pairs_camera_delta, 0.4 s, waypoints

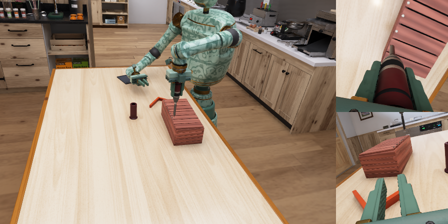R -149 -181 1690, 53 47 -71, -85 22 -48, 18. L 42 -89 1239, -7 85 52, 92 -14 36, 33. Base. Camera 1575, 7 -86 -51

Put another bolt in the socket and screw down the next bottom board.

R: position x=-1 y=-2 z=-1 rotation rx=-0.2 ry=+0.0 rz=+0.0 | L: position x=+2 y=+15 z=-3 rotation rx=-0.4 ry=-0.6 rz=-0.1 grip=-33 | base forward=+0 left=+0 turn_left=+0.0
